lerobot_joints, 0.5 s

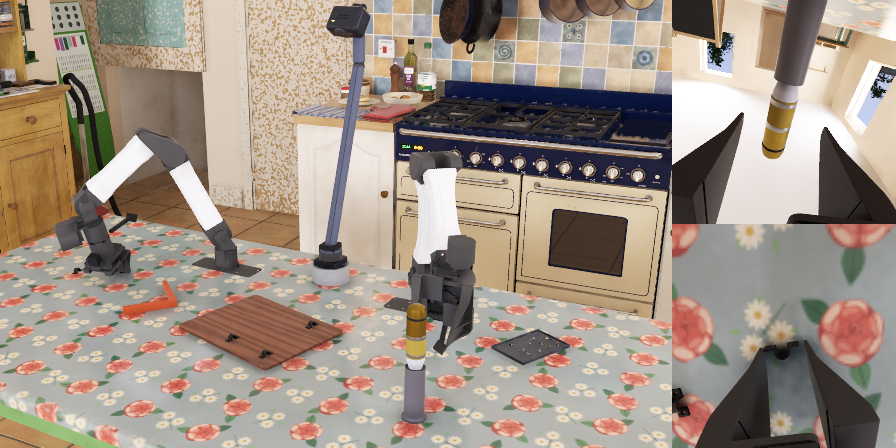R joints -38 25 105 64 104 -46, 231 -528 774, -33 -5 -94, -16 99 1, 38. L joints -38 0 150 -57 55 -1, 439 470 892, 100 5 -4, -5 100 -1, 75. Camera 1764 1012 1600, -83 -47 -32, -49 87 -1
{"right_j1.pos": -38.5, "right_j2.pos": 25.4, "right_j3.pos": 104.6, "right_j4.pos": 63.5, "right_j5.pos": 104.0, "right_j6.pos": -46.1, "right_grip.pos": 51, "left_j1.pos": -37.7, "left_j2.pos": -0.4, "left_j3.pos": 150.5, "left_j4.pos": -57.3, "left_j5.pos": 55.0, "left_j6.pos": -0.9, "left_grip.pos": 100}

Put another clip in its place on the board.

{"right_j1.pos": -38.5, "right_j2.pos": 25.4, "right_j3.pos": 104.6, "right_j4.pos": 63.4, "right_j5.pos": 104.1, "right_j6.pos": -46.1, "right_grip.pos": 43, "left_j1.pos": -37.7, "left_j2.pos": -0.4, "left_j3.pos": 150.5, "left_j4.pos": -57.3, "left_j5.pos": 55.0, "left_j6.pos": -0.9, "left_grip.pos": 100}
